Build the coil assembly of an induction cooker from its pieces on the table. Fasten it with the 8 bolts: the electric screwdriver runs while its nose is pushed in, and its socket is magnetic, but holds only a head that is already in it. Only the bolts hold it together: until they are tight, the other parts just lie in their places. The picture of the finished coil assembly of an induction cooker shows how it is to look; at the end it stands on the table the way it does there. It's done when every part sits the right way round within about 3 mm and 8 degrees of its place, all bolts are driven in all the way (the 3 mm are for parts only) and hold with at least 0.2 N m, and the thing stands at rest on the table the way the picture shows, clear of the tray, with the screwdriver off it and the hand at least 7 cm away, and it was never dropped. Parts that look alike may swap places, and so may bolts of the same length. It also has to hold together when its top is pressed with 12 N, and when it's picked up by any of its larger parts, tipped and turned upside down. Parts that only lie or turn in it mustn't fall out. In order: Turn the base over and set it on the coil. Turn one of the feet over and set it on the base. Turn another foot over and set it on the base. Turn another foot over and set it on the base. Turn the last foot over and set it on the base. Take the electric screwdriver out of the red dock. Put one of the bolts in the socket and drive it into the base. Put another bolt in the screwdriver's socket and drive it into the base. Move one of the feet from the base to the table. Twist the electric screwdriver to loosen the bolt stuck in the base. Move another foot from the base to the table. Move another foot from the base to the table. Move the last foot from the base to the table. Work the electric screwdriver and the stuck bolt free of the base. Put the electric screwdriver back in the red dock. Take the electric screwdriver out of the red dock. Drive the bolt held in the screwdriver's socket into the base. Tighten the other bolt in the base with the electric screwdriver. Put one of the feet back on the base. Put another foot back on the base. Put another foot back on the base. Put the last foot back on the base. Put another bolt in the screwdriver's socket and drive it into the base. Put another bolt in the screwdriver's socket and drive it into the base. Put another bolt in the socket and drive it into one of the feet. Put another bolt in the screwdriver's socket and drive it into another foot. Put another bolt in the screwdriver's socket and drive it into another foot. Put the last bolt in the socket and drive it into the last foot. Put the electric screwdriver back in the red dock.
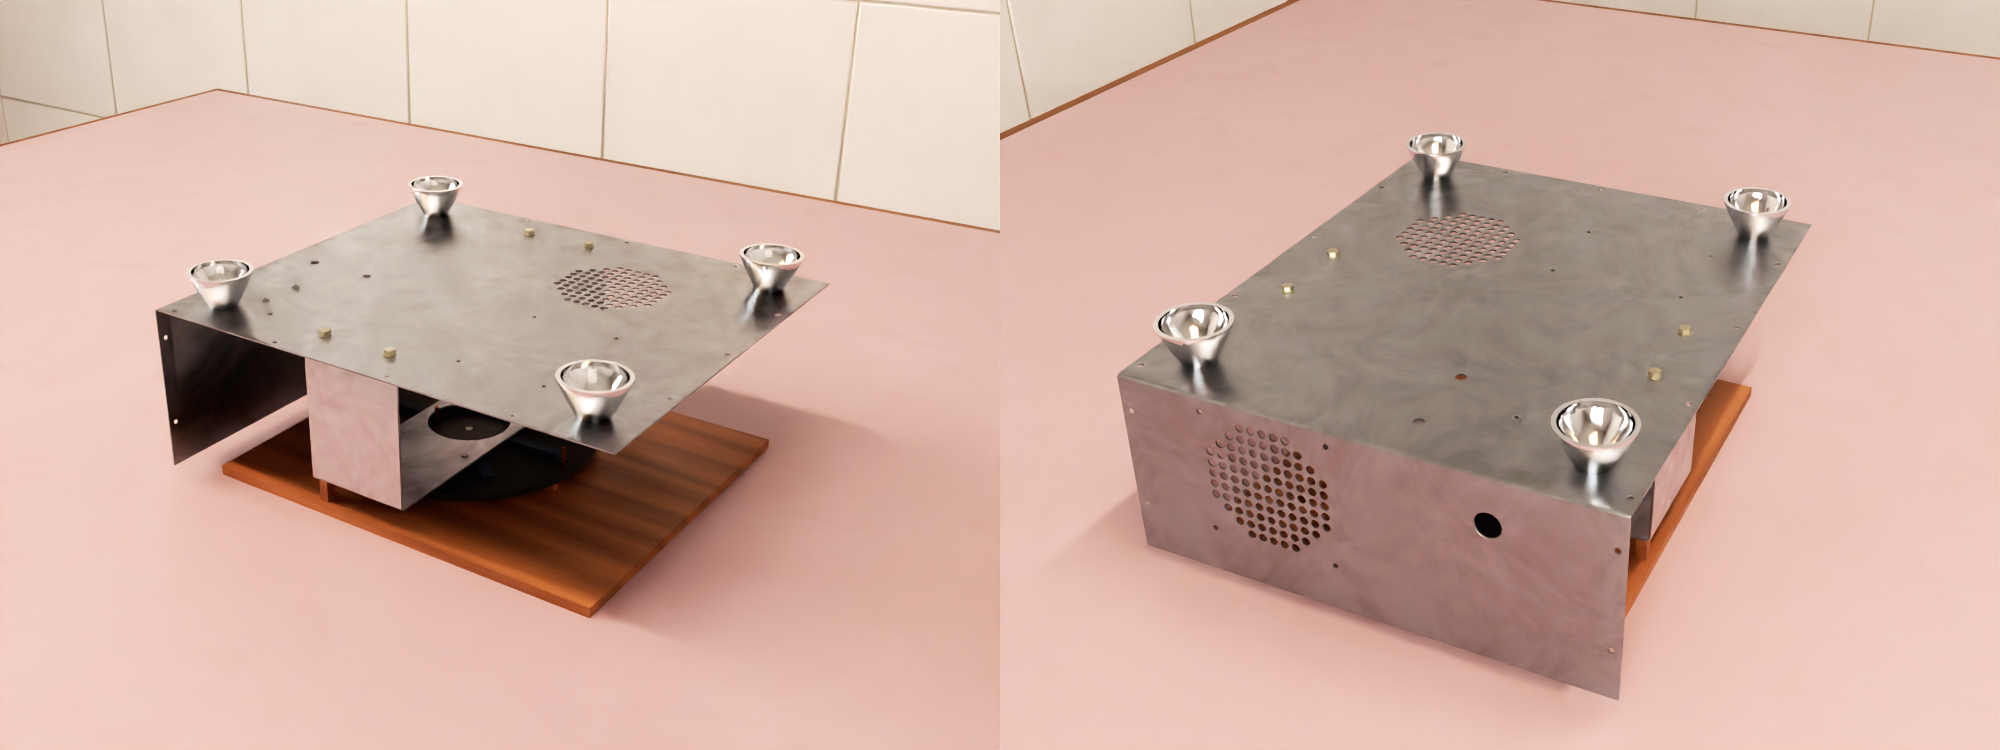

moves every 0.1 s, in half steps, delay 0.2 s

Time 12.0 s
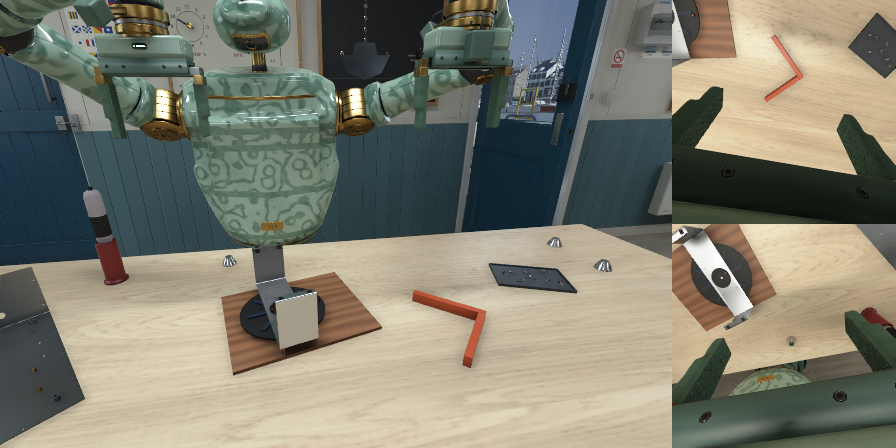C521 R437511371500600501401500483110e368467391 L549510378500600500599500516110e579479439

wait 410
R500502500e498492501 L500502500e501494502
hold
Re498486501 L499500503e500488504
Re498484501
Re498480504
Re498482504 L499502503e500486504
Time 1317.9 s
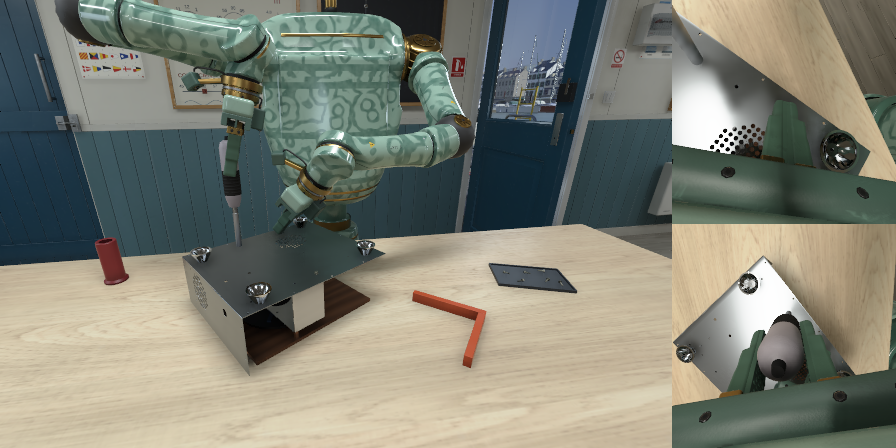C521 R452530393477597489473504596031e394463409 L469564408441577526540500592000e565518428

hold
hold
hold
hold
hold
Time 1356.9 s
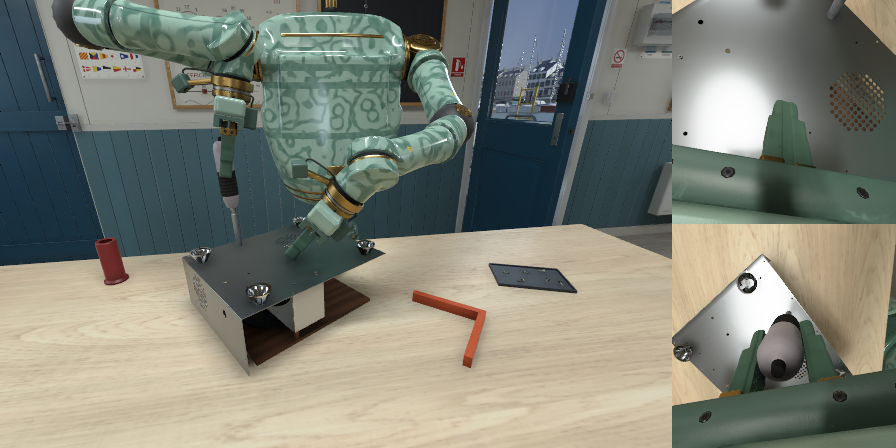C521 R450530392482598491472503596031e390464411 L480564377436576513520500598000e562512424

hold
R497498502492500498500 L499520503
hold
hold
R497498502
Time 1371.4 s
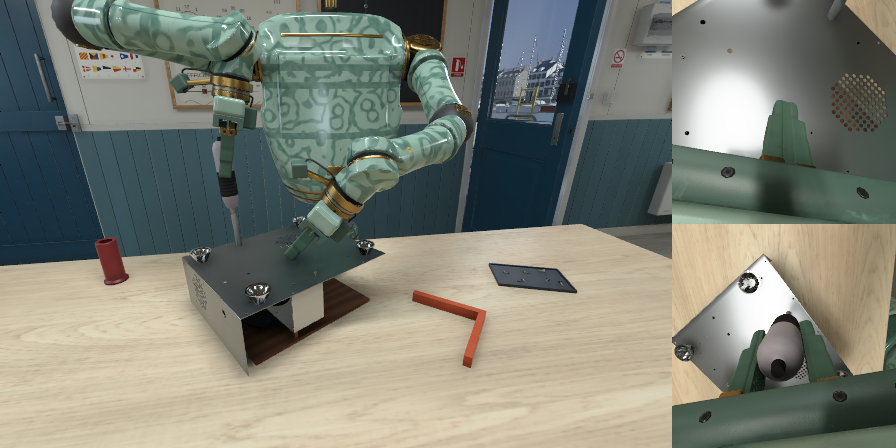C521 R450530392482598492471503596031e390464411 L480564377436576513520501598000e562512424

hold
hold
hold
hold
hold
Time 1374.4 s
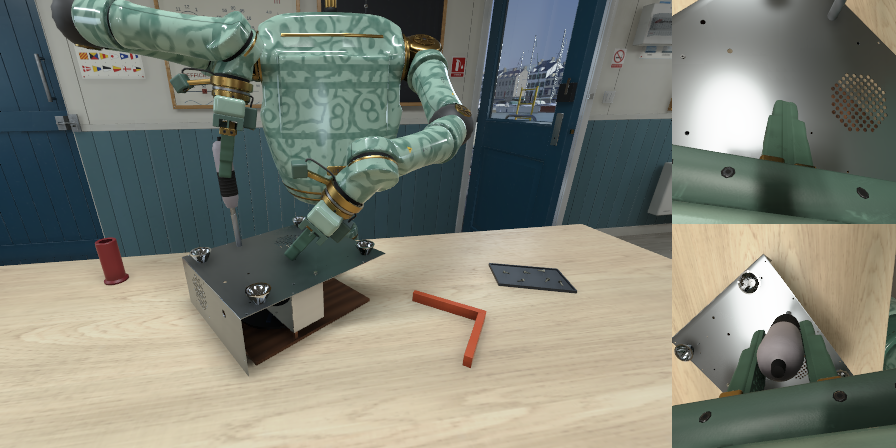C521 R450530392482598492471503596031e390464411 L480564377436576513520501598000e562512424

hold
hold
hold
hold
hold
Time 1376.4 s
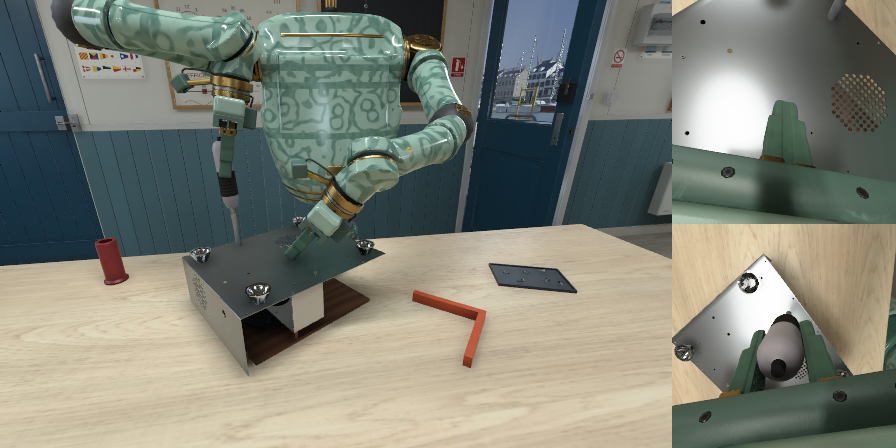C521 R450530392482598492471503596031e390464411 L480564377436576513520501598000e562512424

L501486502
L499476503
L500470504
L496466512500504500500
L489464528500508500500
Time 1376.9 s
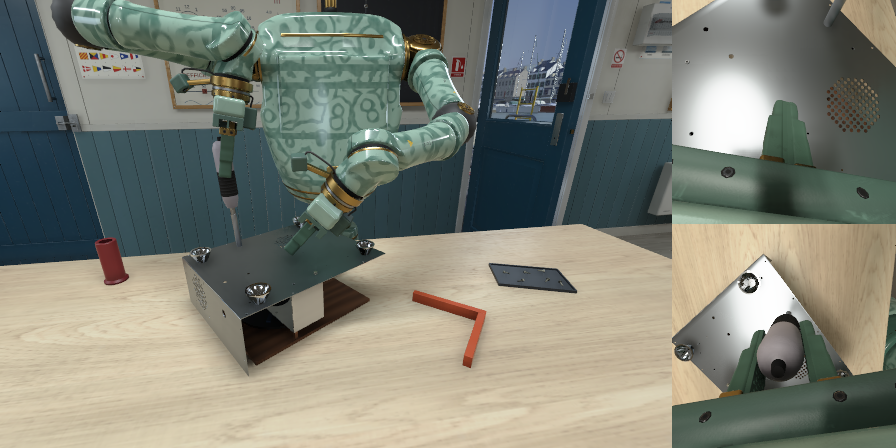C521 R450530392482598492471503596031e390464411 L480559377436576513520501598000e564511423

L482474548501510497500
L476496573501512497500
L470512586499516498500
L469520588502516499500
L471522580502514499500
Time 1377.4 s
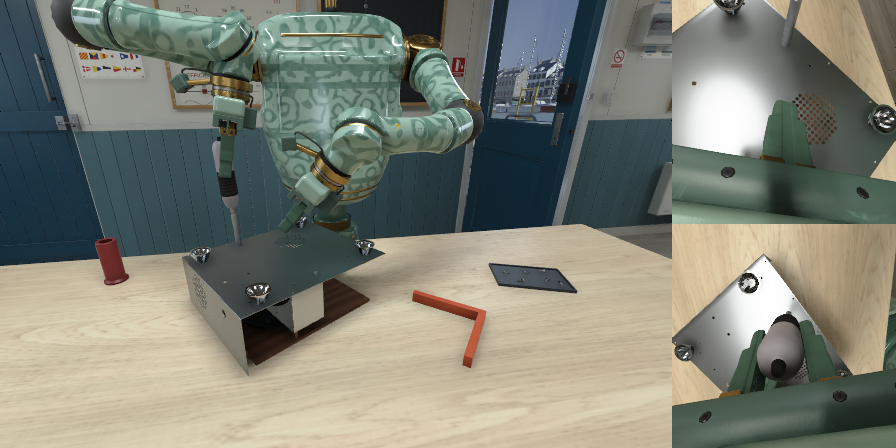C521 R450530392482598492471503596031e390464411 L474556392439577519530501595000e567512424

L475520567500512500500
L482518548500508500500
L490520527502504499500
L496516509
L499508503
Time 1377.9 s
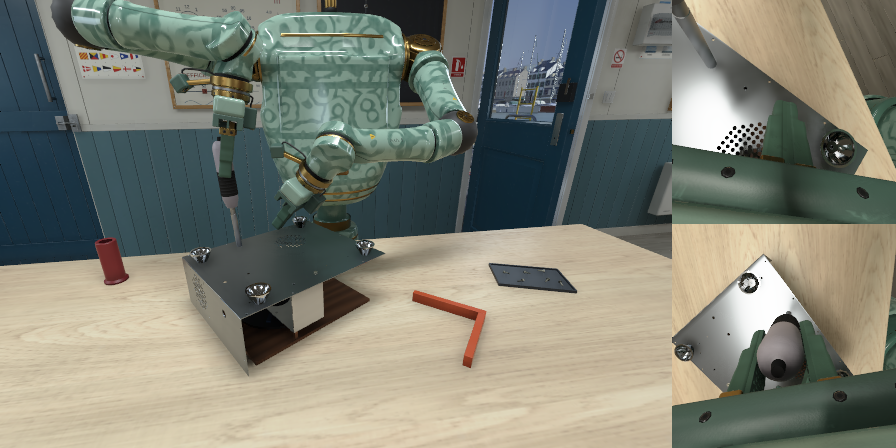C521 R450530392482598492471503596031e390464411 L468562408442577525539500592000e565516427

hold
hold
hold
hold
hold
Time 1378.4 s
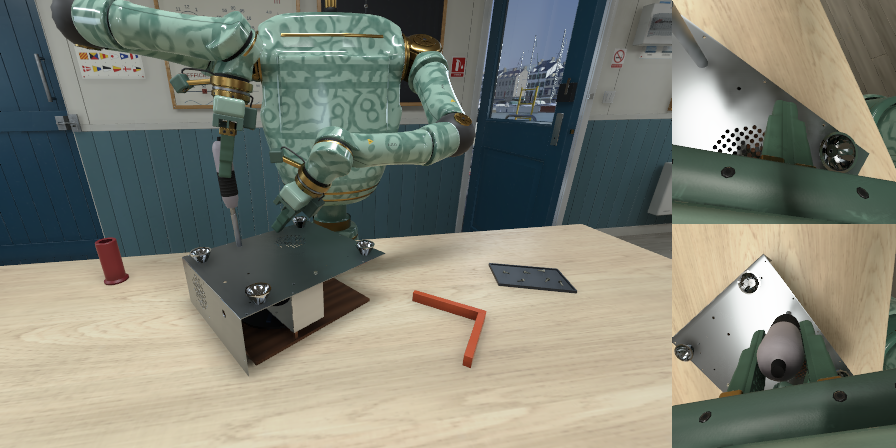C521 R450530392482598492471503596031e390464411 L468563408442577525539500592000e565517427

hold
hold
hold
L500502500498500501500
L500504500
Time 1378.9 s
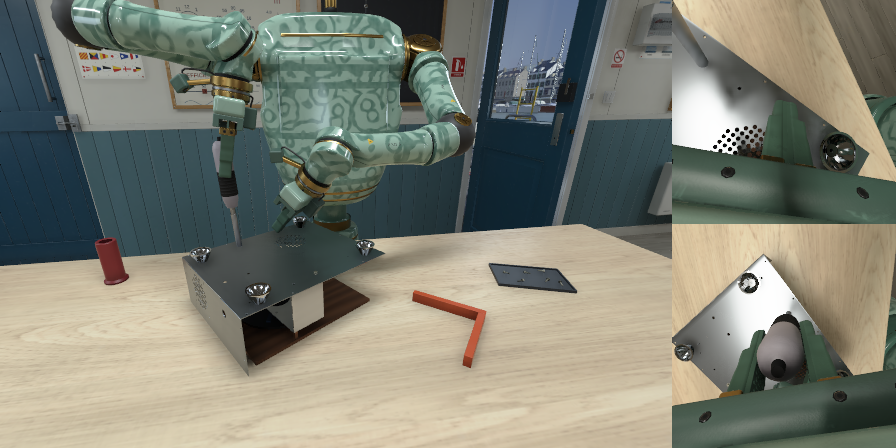C521 R450530392482598492471503596031e390464411 L468563408442577525539500592000e565517427

L498504501
L498504501500502500500
L501504502
hold
L501506502
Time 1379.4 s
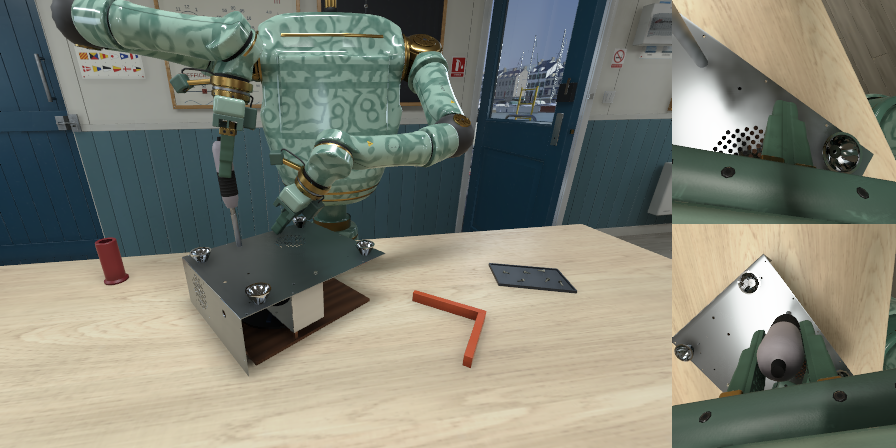C521 R450530392482598492471503596031e390464411 L468564408441577525540500592000e564517428

hold
L501508502
hold
hold
hold
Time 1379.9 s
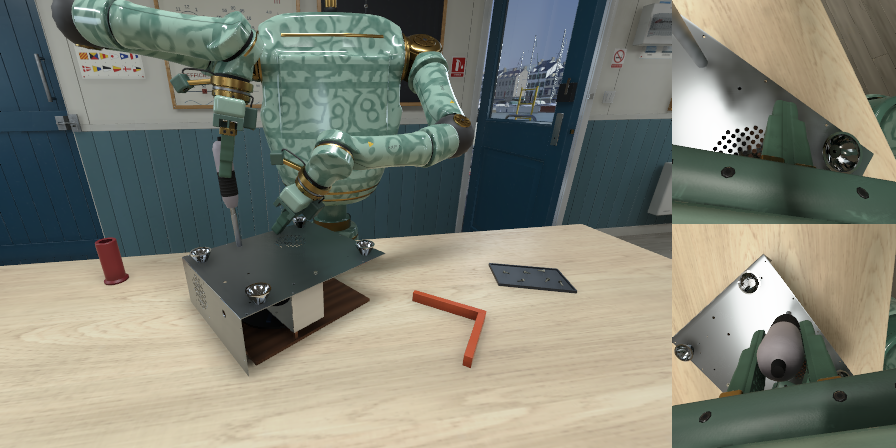C521 R450530392482598492471503596031e390464411 L468564408441577525540501592000e564517428

hold
hold
hold
hold
hold
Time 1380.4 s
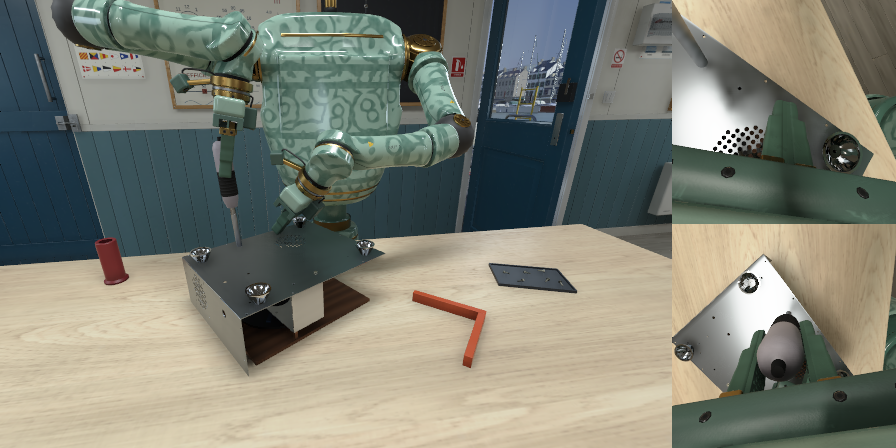C521 R450530392482598492471503596031e390464411 L468564408441577525540501592000e564517428

L502510503
hold
L502512503
hold
hold
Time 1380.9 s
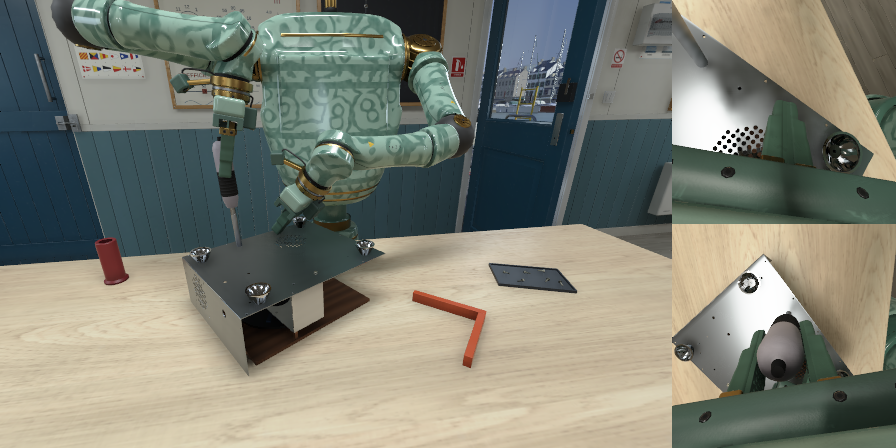C521 R450530392482598492471503596031e390464411 L468564408441577525539501592000e565518428

hold
hold
hold
hold
hold
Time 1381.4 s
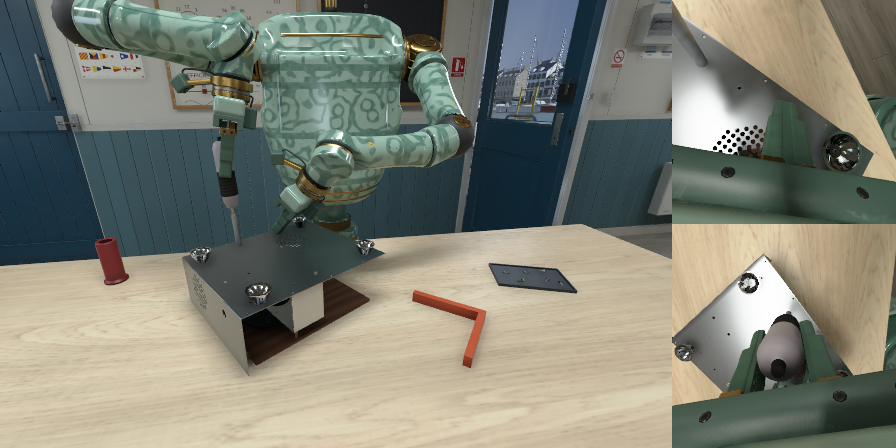C521 R450530392482598492471503596031e390464411 L468564408441577525539501592000e565518428

hold
hold
hold
hold
hold
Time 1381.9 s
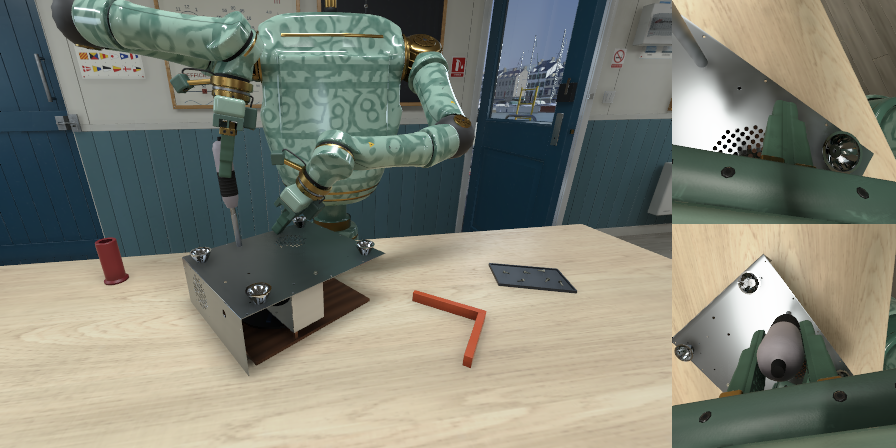C521 R450530392482598492471503596031e390464411 L468564408441577525539501592000e565518428

L499514503
hold
hold
hold
L501516502
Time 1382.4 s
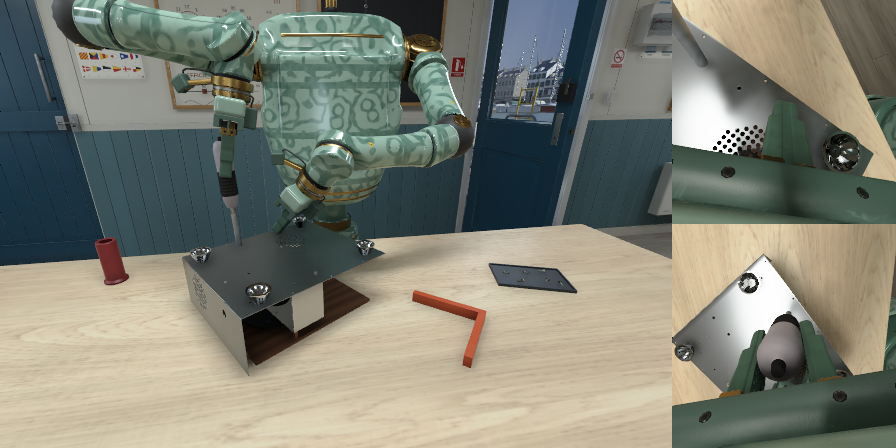C521 R450530392482598491471503596031e390464411 L468564408441577525539501592000e564518428

hold
hold
hold
hold
hold
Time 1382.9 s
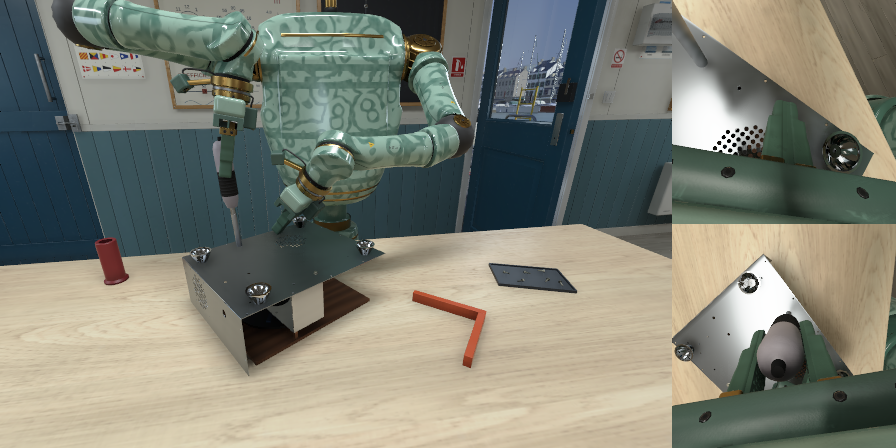C521 R450530392482598491471503596031e390464411 L468564408441576525539501592000e565518428

hold
hold
hold
R500500500502498499500
R500500500502488499500
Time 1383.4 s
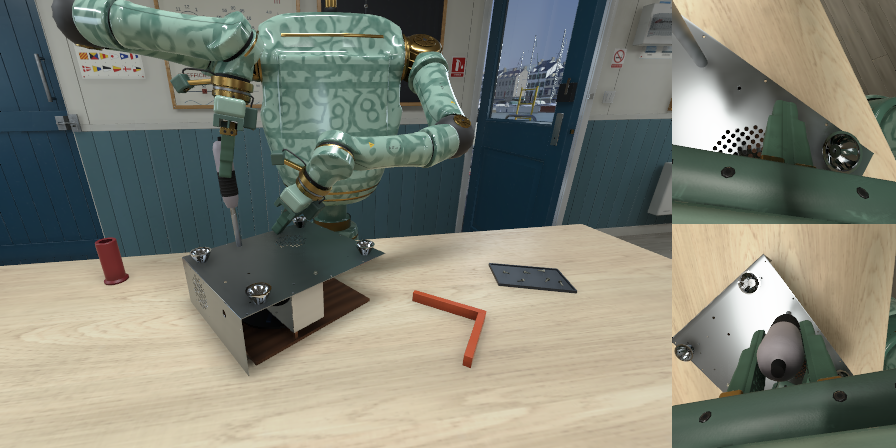C521 R450530392482598491471503596031e390464411 L468564408441576525539501592000e565518428

R500500500500480500500
R500500500500476500500
R499500498500474500500
R500500500500474500500
R500500500498476501500
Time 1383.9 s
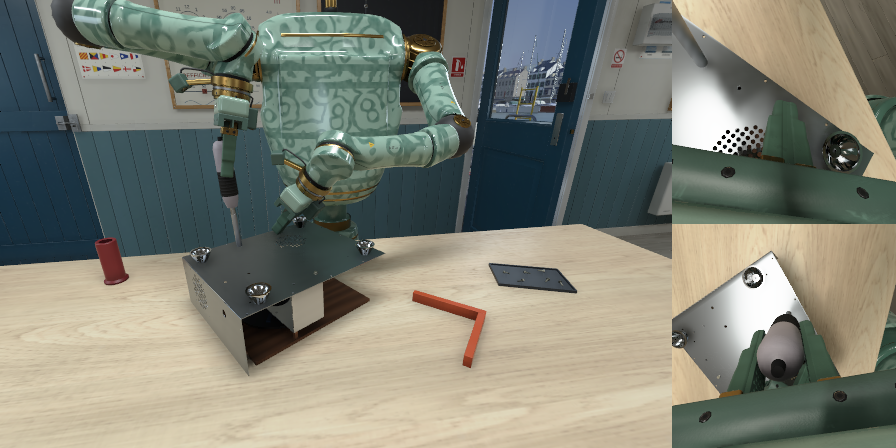C521 R450530392484598487454504589031e389463412 L468564408440576525539501592000e564518428

R500498500500476500500
R499498498500476500500
R500498500498476501500
R500498500498474501500
R499498498499474503500
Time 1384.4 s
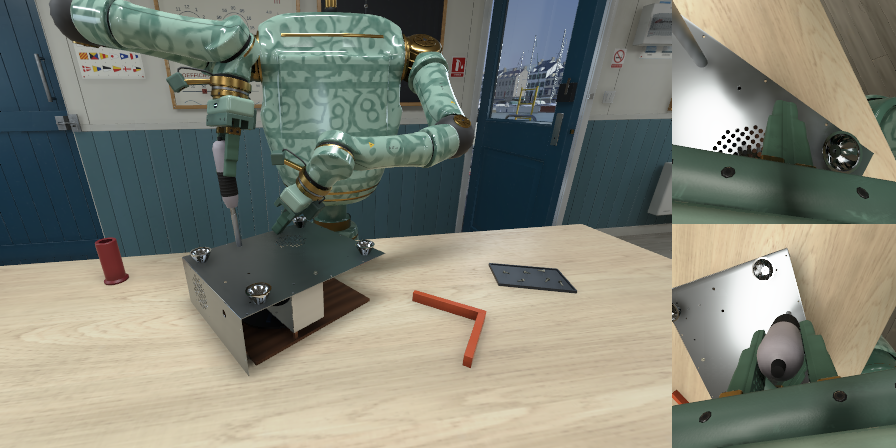C521 R450530392487598482433505574031e388462414 L468564408441576525539501592000e565518428

R497498499499476503500
R498498501498476501500
R498498501498476501500 L499518503
R499498498499476503500
R499496498499474503500
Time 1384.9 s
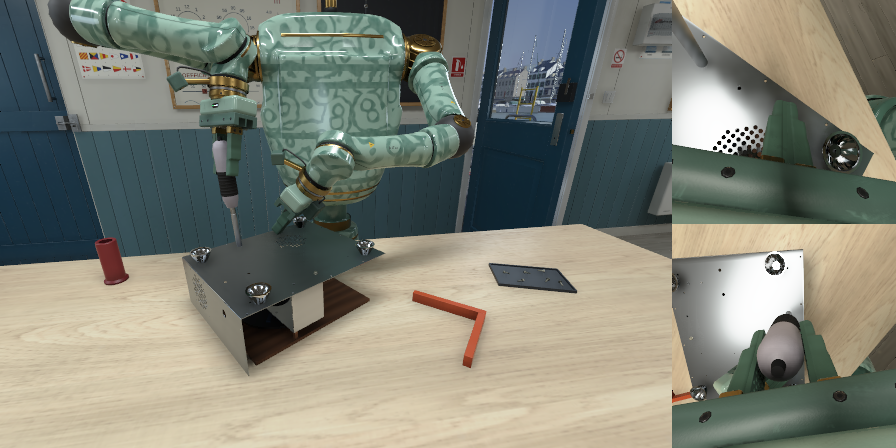C521 R450530392492597478418506557031e385462416 L468564408440576525539501592000e564518428

R497496499498474504500
R497496499498478504500
R497496499499488503500
hold
hold
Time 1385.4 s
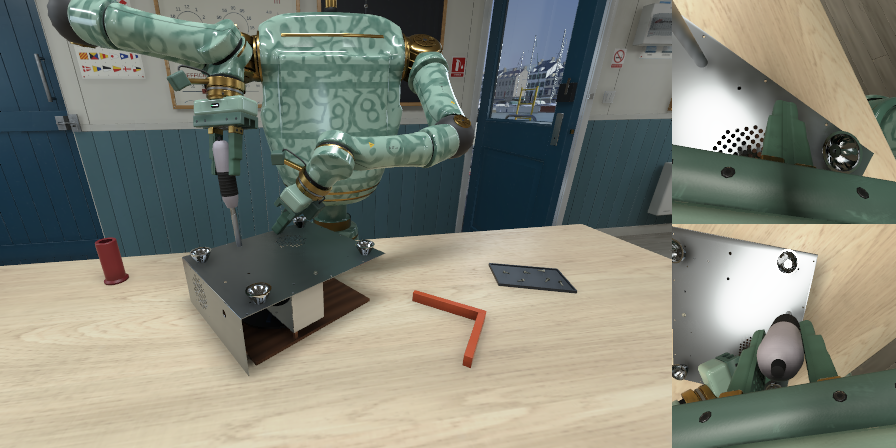C521 R450530392496597476408506539031e383462418 L468564408440576525539501592000e564518428

hold
hold
hold
hold
hold
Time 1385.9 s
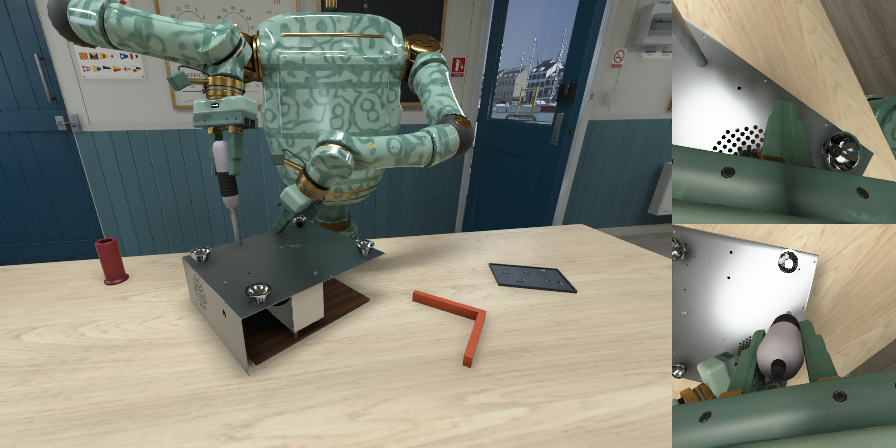C521 R450530392496597476408506539031e383462418 L468564408440576525539501592000e564518428

hold
hold
R498498501
R498500501
R500502500498500501500
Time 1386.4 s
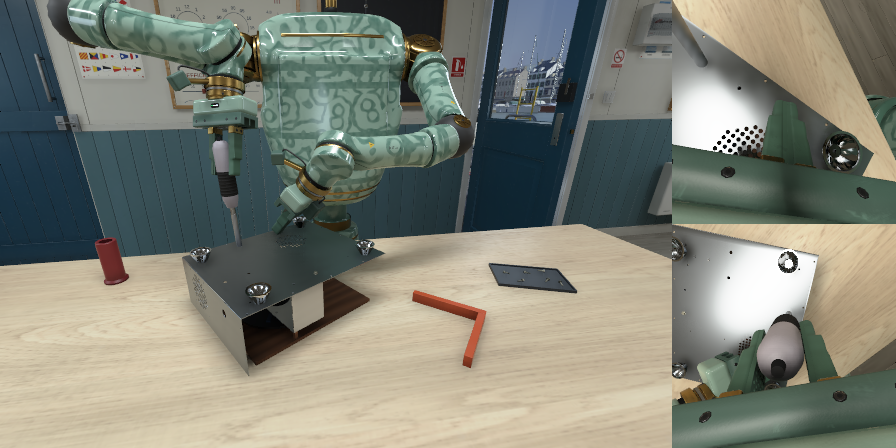C521 R450530392496597476408506540031e383462418 L468564408441576525539501592000e564518428

R500506500
R500508500498500501500
hold
R497506499
hold
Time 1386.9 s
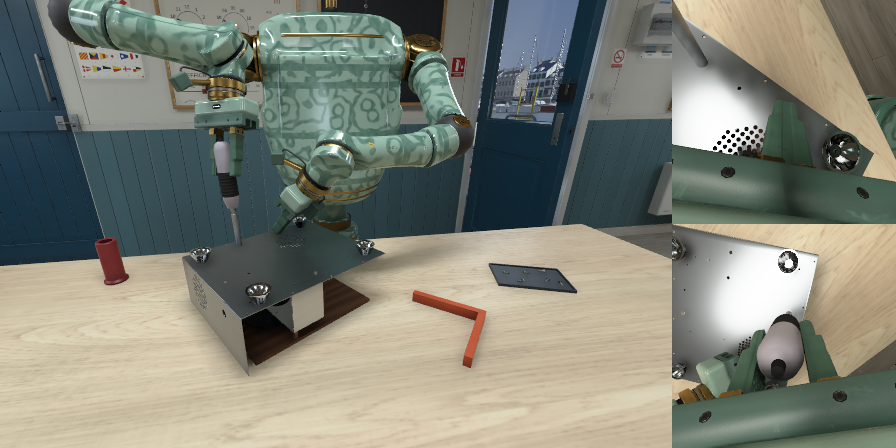C521 R451530392495597475408506539031e384462418 L468564408441576525539501592000e564518428

hold
hold
hold
hold
hold
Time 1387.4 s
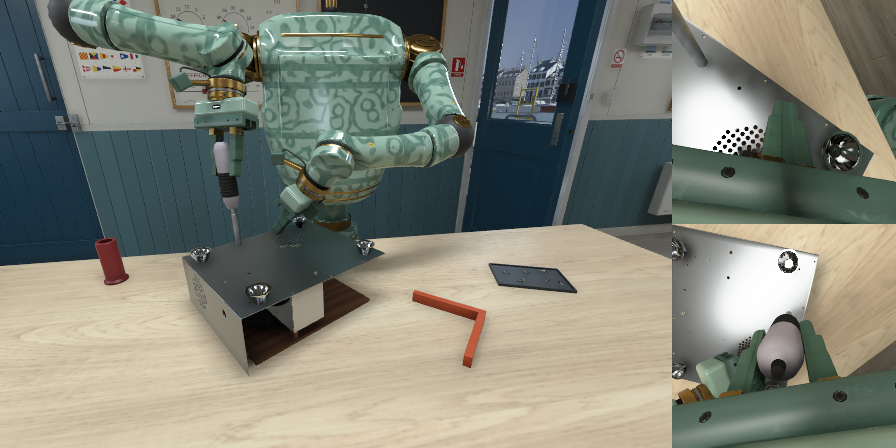C521 R451531392495597475408506539031e383462418 L468564408440576525539501592000e564518428

hold
hold
R500506500
R500508500
R498510501
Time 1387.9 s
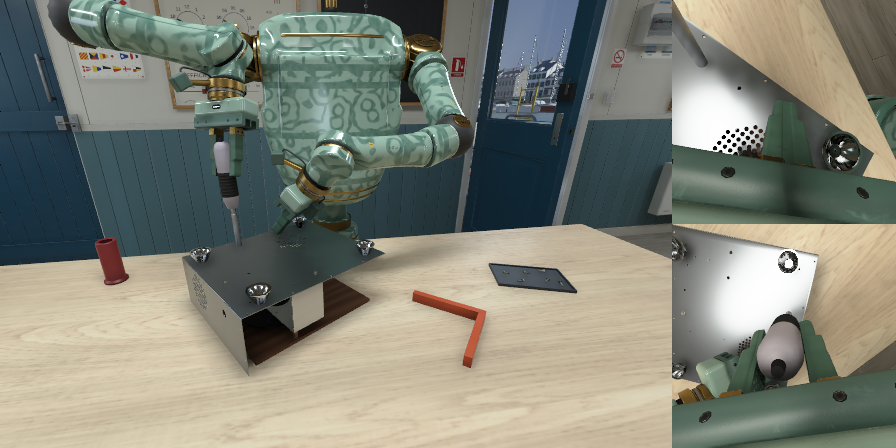C521 R451531392495597475408506540031e383462418 L468564408440576525539501592000e564518428

hold
R498510501
R500510500502500499500
hold
hold
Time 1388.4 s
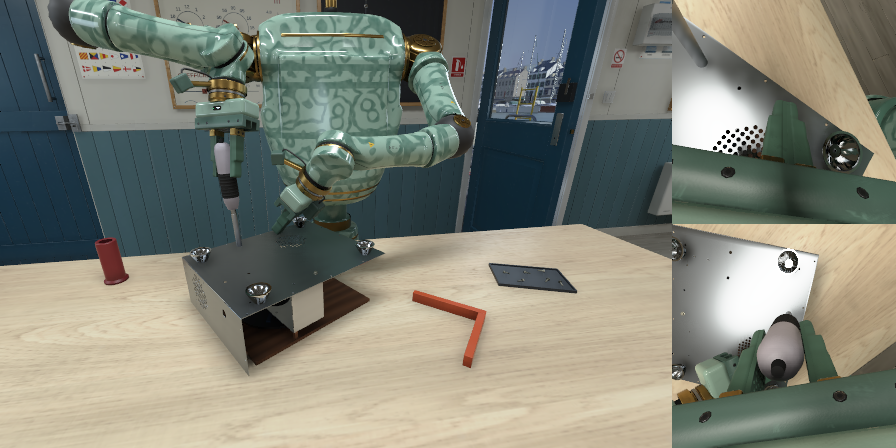C521 R451531392495597475408506540031e384462417 L468564408440576525539501592000e564518428

hold
hold
hold
hold
hold
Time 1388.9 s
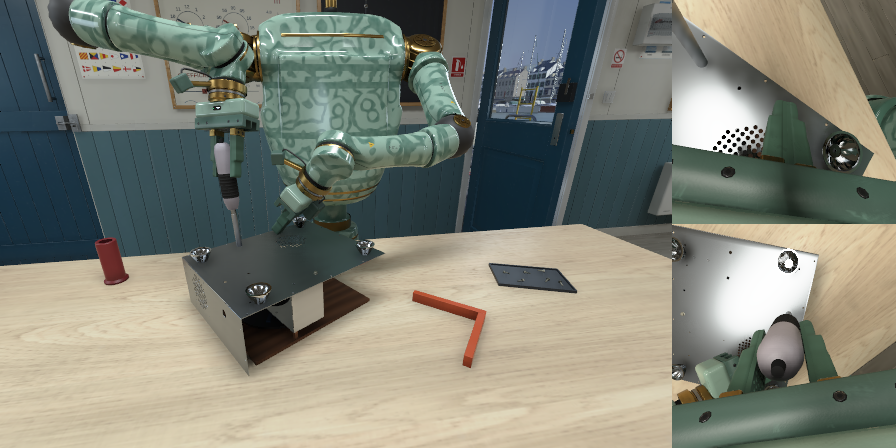C521 R451531392495597475408506540031e384462417 L468564408440576525539501592000e564518428

hold
hold
hold
hold
hold
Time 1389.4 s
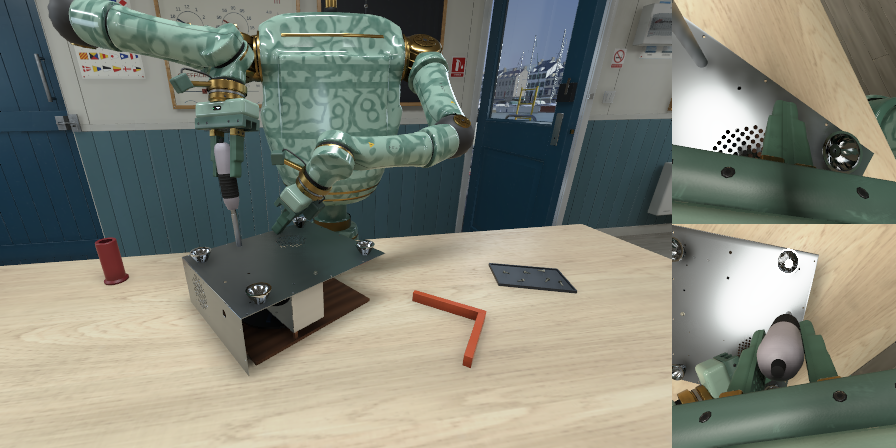C521 R451531392495597475408506540031e384462417 L468564408440576525539501592000e564518428

hold
hold
hold
hold
hold
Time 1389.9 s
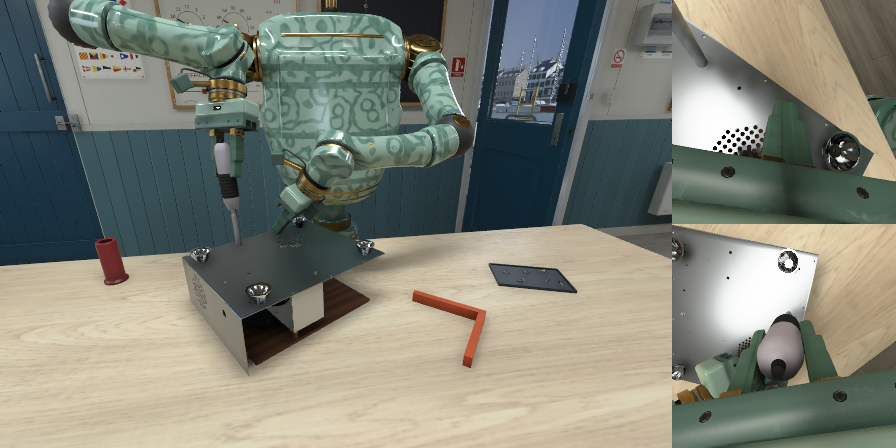C521 R451531392495597475408506540031e384462417 L468564408440576525539501592000e564518428

hold
hold
hold
hold
hold
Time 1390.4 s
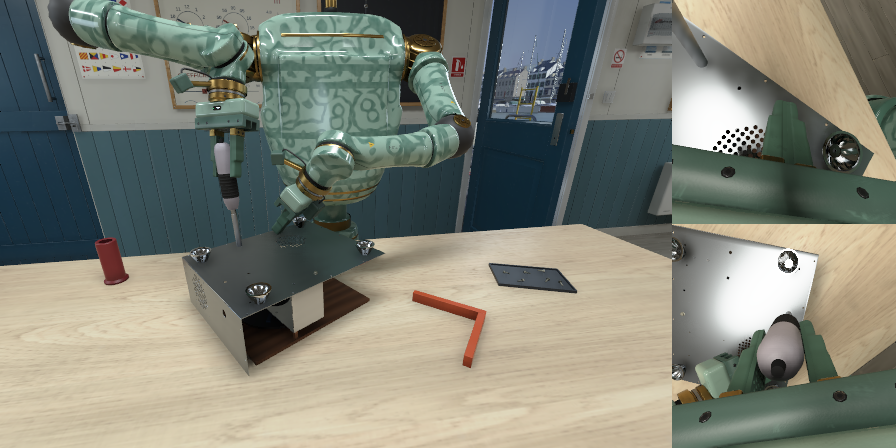C521 R451531392495597475408506540031e384462417 L468564408440576525539501592000e564518428

hold
hold
hold
hold
hold
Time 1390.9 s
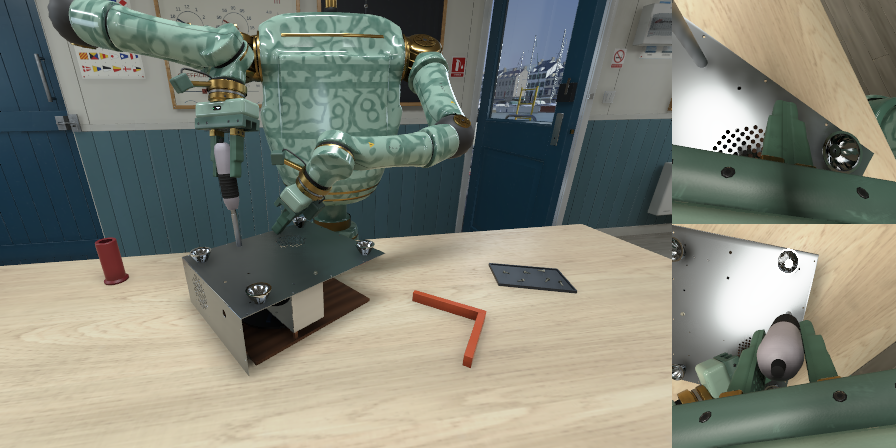C521 R451531392495597475408506540031e384462417 L468564408440576525539501592000e564518428

hold
hold
hold
hold
R500510500503500501500
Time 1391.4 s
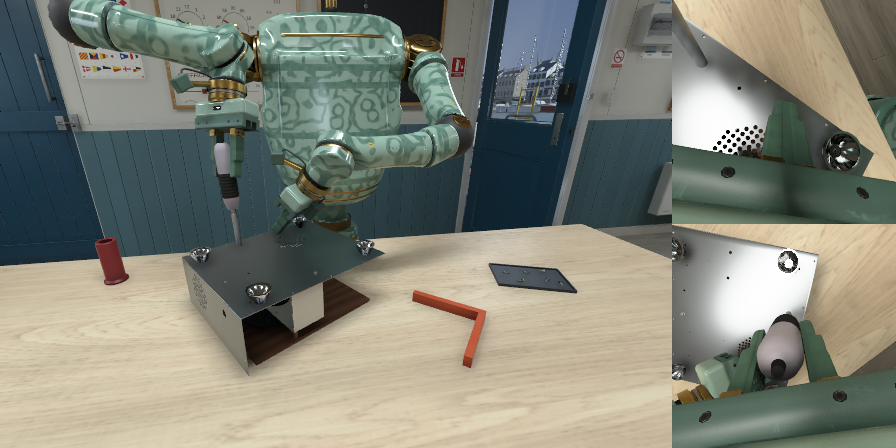C521 R451531392495597475408506540031e384462417 L468564408440576525539501592000e564518428

R502510499
R502512496502500503500
R502512496
R502512496502500503500
R502514496503498505500
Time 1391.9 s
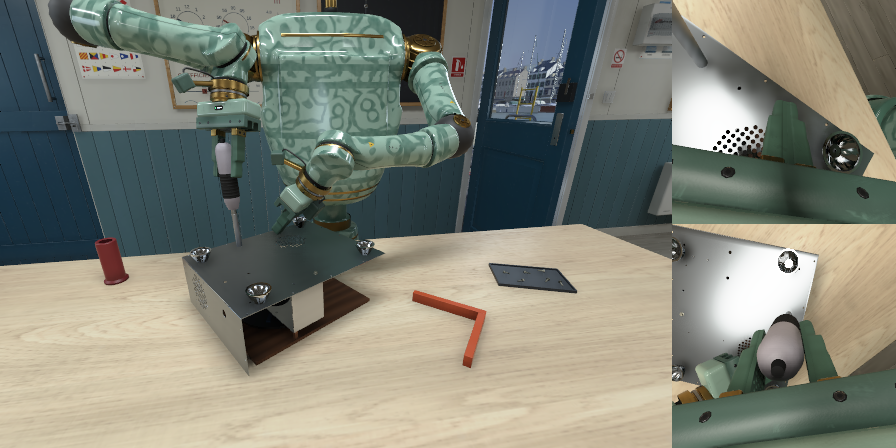C521 R451531392494597476408504540031e385462416 L468564408441577525539501592000e564518428

R502514496
hold
hold
hold
hold
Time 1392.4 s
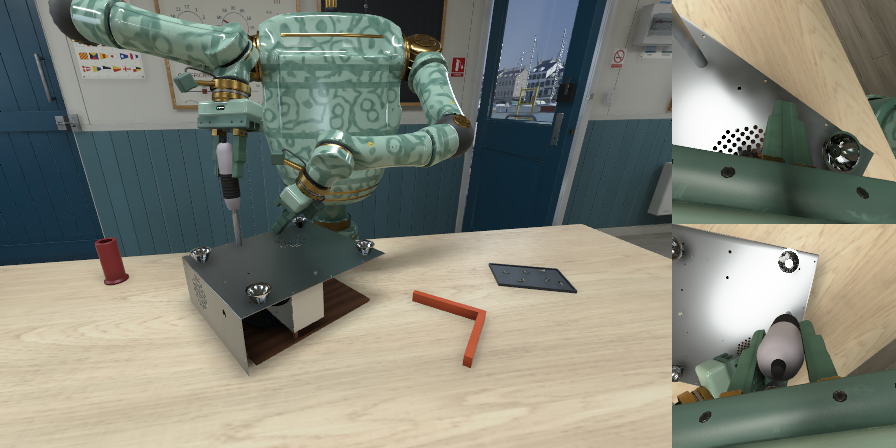C521 R452531392493597476408503539031e386461415 L468564408441577525539501592000e564518428

hold
hold
hold
hold
hold
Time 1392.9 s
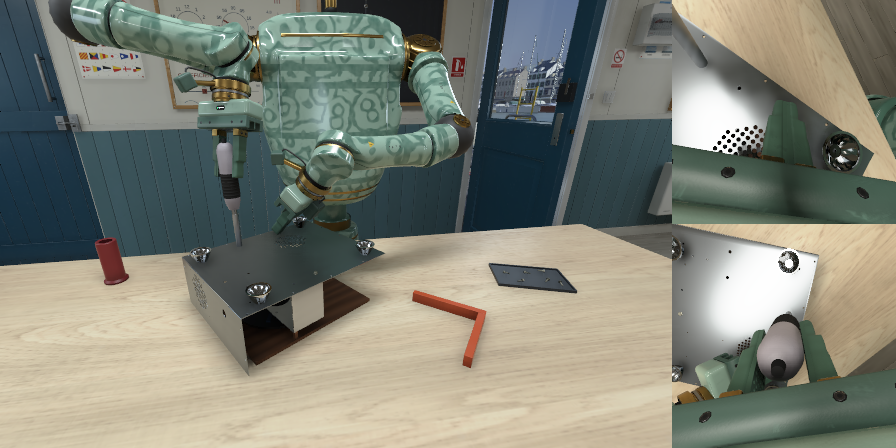C521 R452531392493597476408503539031e386461415 L468564408441577525539501592000e564518428

hold
hold
hold
hold
hold
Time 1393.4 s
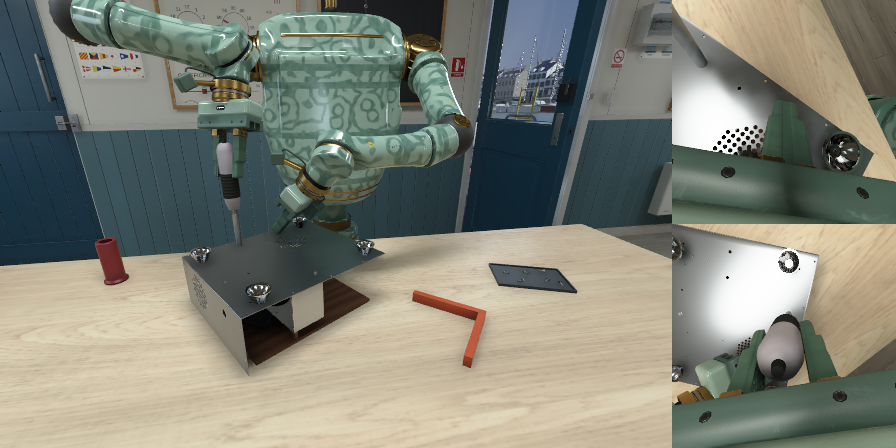C521 R452531392493597476408503539031e386461415 L468564408441577525539501592000e564518428

R501514497502500503500
R502514496503500505500
R504514495504500507500
R504514495504500507500
R502514496504500507500
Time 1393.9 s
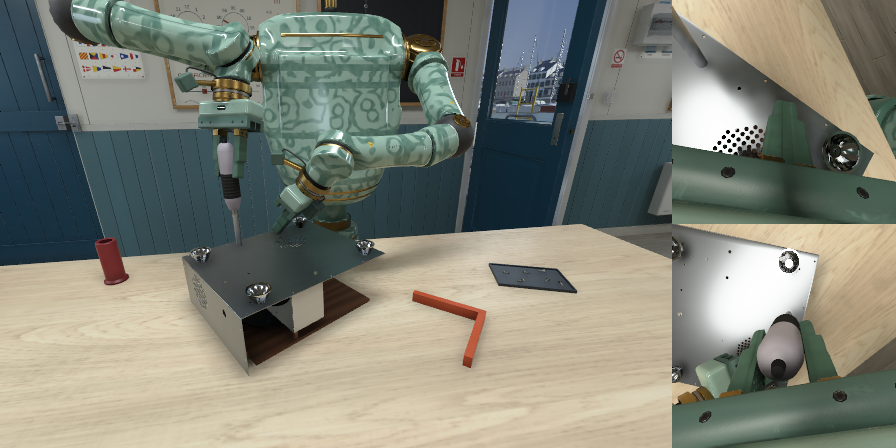C521 R452531391491597477408501540031e387461414 L468564408441577525539501592000e564518428

R502514496504500507500
hold
hold
hold
hold
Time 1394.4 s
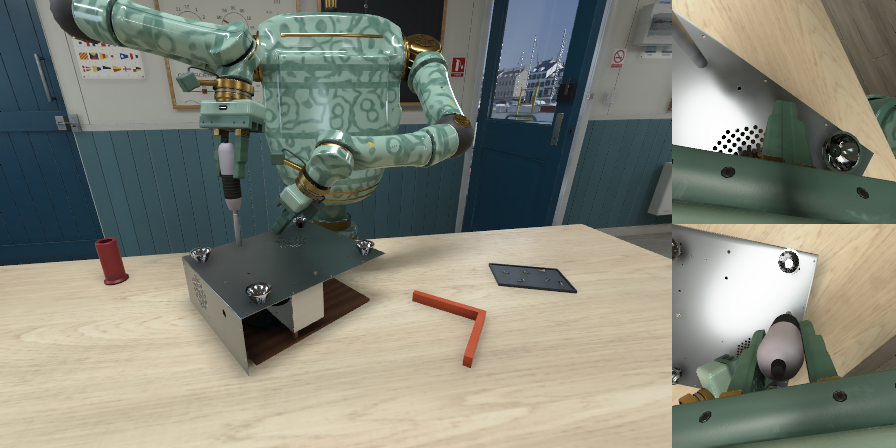C521 R453531391490597478408500540031e389461413 L468564408441577525539501592000e564518428

hold
hold
hold
hold
hold
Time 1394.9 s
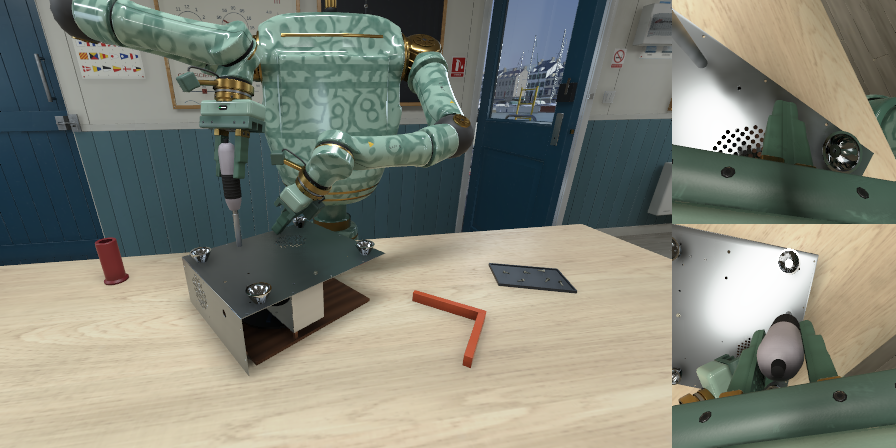C521 R453531391490597478408500540031e389461413 L468564408441577525539501592000e564518428

R502514496
R504514495504498507500
hold
R505514497504500507500
R507514496
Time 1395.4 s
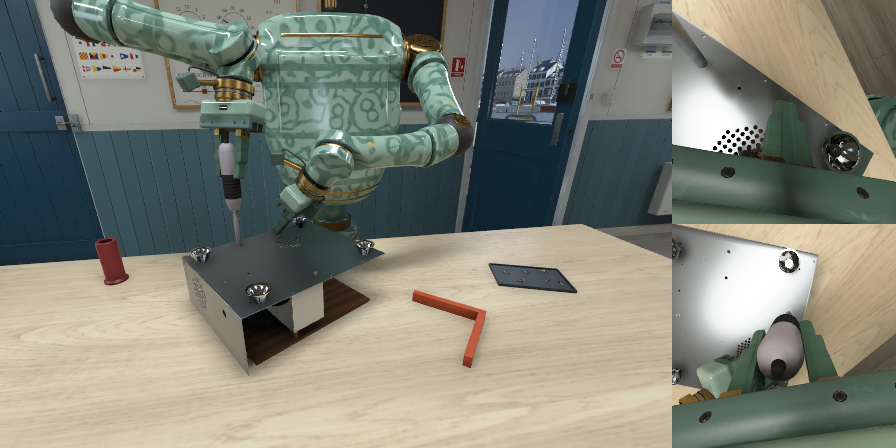C521 R453531391490597479408499540031e389460413 L468564408441577525539501592000e564518428

R507514496504498507500
hold
hold
hold
hold
